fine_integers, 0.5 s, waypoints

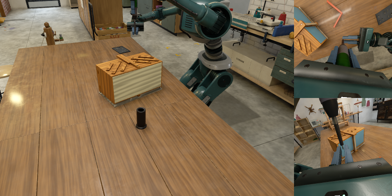R 431 -69 998, 9 99 -13, 100 -9 0, 11. L 434 -60 1127, 0 0 -100, -34 -94 0, 31. Base. Camera 506 1301 1373, -9 -84 -53, -99 11 0
43108,-6942,99836,-13796,-12589,-12033,1096,43368,-5987,112669,-30946,5408,-54,3111,0,0,0

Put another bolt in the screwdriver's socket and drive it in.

42938,-8864,99070,-13799,-12579,-12030,1096,43333,-4469,116330,-30926,5406,-40,149,0,-1,0
